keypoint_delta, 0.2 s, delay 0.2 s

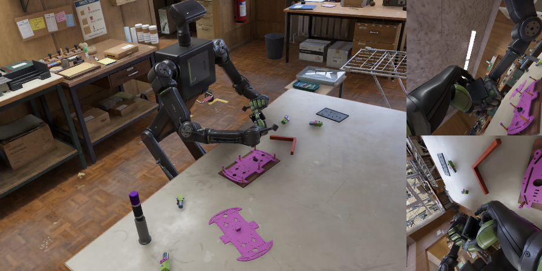R 201 836 1507, 4 -31 95, 42 87 27, 52, tips 15 1 124, 15 92 125, 6 43 74, -10 40 66, -22 39 60. L 185 837 1522, -2 31 -95, 40 88 28, 32, tips 15 -15 124, 16 -79 125, 6 -45 63, -10 -43 56, -22 -41 51. Base. Camera 1759, -5 52 85, 100 9 0

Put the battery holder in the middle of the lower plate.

R500500500505511504494488497t500510500i500490500m500500500r500501499l500500500 L500500500494486496506513504t501482497i501518497m500500500r500500500l501500501 B500500500
